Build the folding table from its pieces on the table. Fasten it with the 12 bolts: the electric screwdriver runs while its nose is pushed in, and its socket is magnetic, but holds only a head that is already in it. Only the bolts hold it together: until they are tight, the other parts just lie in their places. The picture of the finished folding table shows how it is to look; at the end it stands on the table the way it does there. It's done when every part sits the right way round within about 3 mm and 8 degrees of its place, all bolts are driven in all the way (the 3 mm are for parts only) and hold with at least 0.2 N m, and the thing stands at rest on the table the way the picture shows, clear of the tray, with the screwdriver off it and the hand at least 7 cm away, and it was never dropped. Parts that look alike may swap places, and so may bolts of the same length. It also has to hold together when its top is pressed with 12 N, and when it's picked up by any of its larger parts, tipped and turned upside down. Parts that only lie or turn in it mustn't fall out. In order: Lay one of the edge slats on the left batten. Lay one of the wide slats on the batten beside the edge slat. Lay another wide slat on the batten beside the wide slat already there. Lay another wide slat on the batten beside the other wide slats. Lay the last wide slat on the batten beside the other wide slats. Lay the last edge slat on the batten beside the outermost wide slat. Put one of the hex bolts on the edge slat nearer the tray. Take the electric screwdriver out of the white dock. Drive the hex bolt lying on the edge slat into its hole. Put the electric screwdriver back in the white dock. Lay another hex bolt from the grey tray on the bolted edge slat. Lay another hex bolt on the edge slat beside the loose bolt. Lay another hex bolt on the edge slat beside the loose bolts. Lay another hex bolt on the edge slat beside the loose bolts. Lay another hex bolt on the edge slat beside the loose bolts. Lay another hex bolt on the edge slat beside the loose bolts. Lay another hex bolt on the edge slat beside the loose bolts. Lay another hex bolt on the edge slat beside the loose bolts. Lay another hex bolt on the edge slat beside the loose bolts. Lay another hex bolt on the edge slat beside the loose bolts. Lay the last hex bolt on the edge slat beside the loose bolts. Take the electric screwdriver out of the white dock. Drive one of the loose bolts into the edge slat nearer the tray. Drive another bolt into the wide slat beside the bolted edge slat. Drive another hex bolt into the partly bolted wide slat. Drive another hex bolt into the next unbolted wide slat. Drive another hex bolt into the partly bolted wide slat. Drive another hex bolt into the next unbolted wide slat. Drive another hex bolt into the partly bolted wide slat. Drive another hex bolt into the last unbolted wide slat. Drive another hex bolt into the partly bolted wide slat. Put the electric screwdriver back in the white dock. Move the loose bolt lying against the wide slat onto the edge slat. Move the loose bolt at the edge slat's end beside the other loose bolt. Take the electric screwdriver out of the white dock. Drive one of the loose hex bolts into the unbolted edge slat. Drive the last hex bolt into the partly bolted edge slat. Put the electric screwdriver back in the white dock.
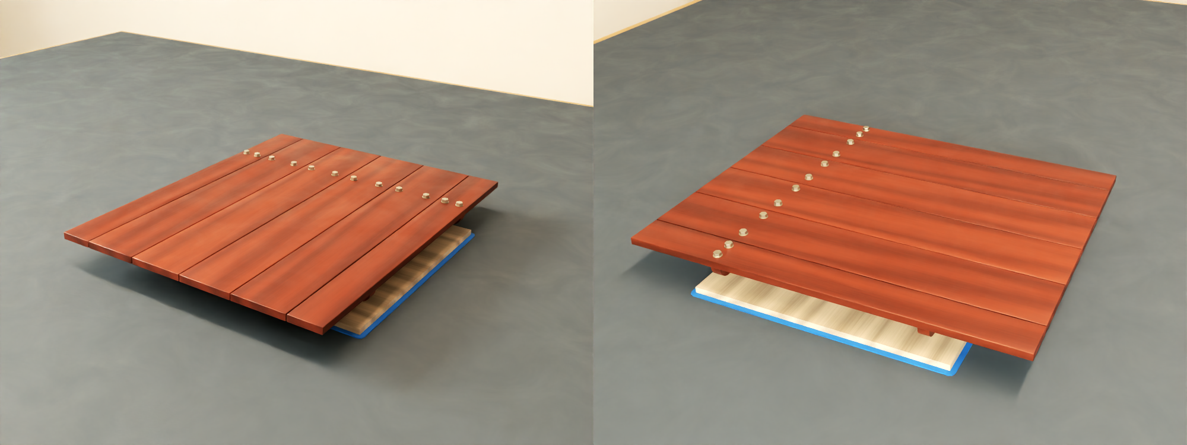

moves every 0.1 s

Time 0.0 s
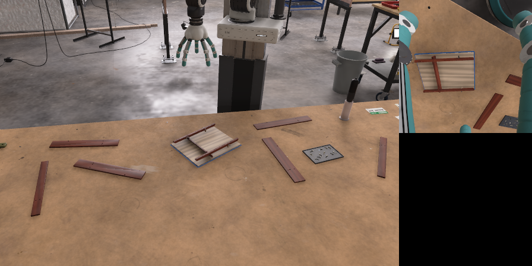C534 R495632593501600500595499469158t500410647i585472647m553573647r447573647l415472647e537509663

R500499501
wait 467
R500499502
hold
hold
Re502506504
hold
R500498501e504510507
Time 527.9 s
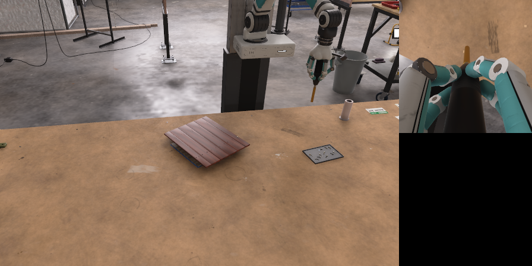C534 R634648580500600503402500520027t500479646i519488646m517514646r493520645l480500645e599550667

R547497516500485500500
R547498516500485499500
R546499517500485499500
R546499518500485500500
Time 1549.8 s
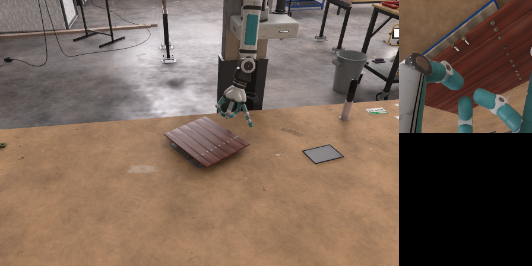C534 R530690558469591474429460442019t500483633i612463630m510514633r490514633l387463629e557538609

R499491501
hold
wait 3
Rt500499501m501501501r499501501
Rt500488509i495502504m507509509r493510509l505502505
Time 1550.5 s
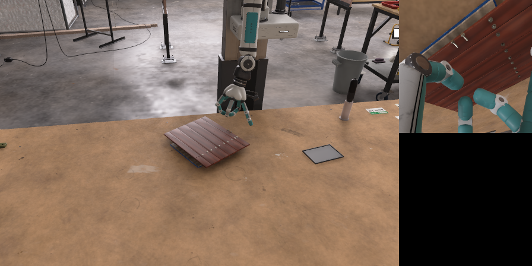C534 R530689558469592475429460442019t500482633i612463630m510515633r490514633l387463629e557537610

Rt500468516i486505510m521529517r479530517l514505511
Rt500442513i479507514m533545514r468545514l522507515
Rt500447505i480507512m532544505r468544505l522507513
Rt500462497m523532497r477532497
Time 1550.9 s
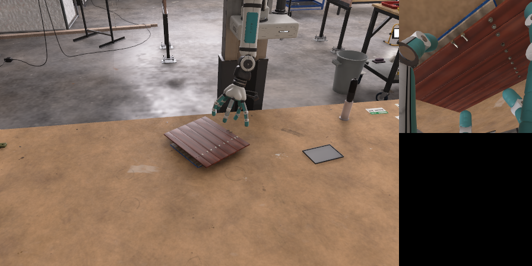C534 R530689558469592475429460442125t500427650i593470643m541557651r459557651l407470644e557537610

Rl507502503
Ri497501501
hold
hold
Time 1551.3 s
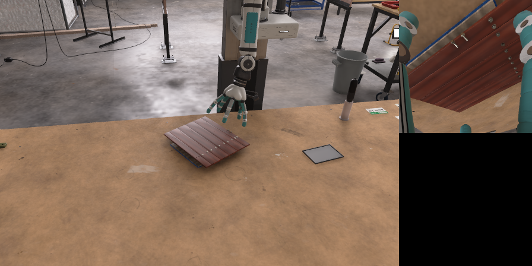C534 R530689558469592475429460442158t500410647i586472647m553572647r448573647l414472647e557537610

B500497500
B500487500
B500471500
B500457500
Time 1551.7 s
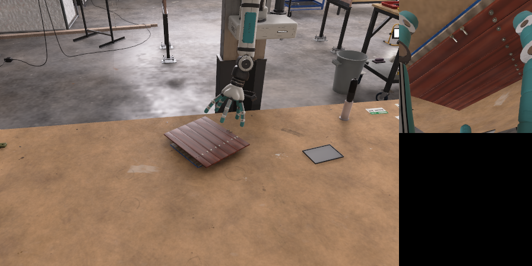C534 R526689557468591474429459442158t500410647i586472646m553573647r447573647l414472647e551537609

B500451500
B500454500
B500465500
B500482500
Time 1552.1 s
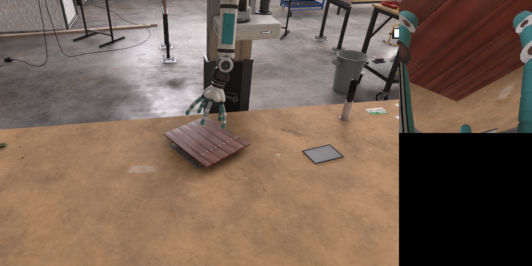C534 R505689554469592475429460442158t500410647i586472646m553573647r447573647l414472647e533537606

hold
hold
hold
hold
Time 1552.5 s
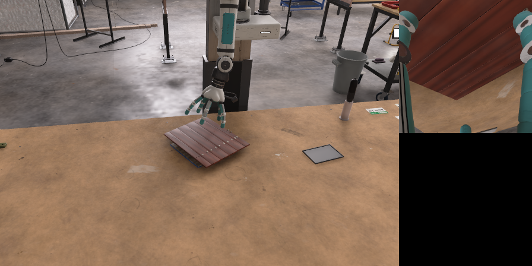C534 R506689554469591474429460442158t500410647i586472646m553573647r447573647l414472647e532537606

hold
hold
hold
hold
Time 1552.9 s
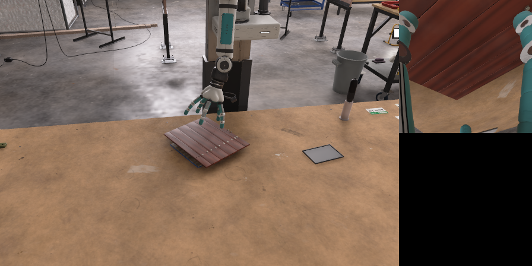C534 R505689554469592475429460442158t500410647i586472646m553573647r447573647l414472647e532537606

hold
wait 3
R500498501t500502500i498500500m499499500r500499500l501500500
R500491501t500505500i495501500m497496500r503496500l505502500
R500481501t500506500i494502500m497495500r503495500l506502500
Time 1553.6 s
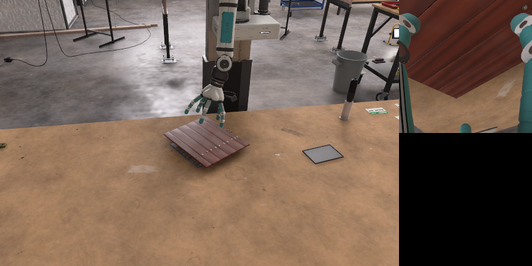C534 R505687554469591475429460442156t500414647i582473647m550570647r449570647l418473647e532536607

R500467502t500508500i493502500m496494500r504494500l507502500
R500457502t500509500r505493500l508502500
R499450501t500508500i494502500m497495500r506492500l509503500
R499448501t500507500i493503500m496494500r506492500l510503500
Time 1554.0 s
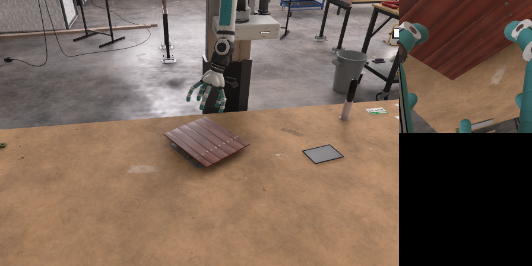C534 R505668554469591474429459442136t500425647i574476647m546563647r456561647l429477647e534523617

R505450503t500506500i491503500m494493500r506492500l509503500
R515454505501500499500t500506500i490503500m494492500r506492500l510503500
R530468508502500498500t500506500i489503500m494492500r506492500l510503500
R543483510503500498500t500506500i489504500m494492500r506492500l510503500
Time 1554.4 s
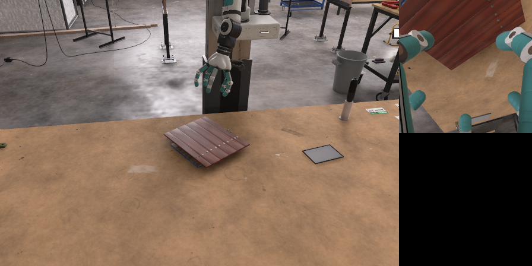C534 R514652557470592475429461442115t500433647i562480647m539554647r463551647l441480647e539512631

R550495512503501498500t500506500i489504500m494491500r506492500l510504500
R552499513502501498500t500507500i489504500m494491500r506491500l510504500
R551499514502500498500t500508500i489503500m494491500r506491500l511504500
R550498513503500497500t500508500i489503500m493491500r507491500l511503500
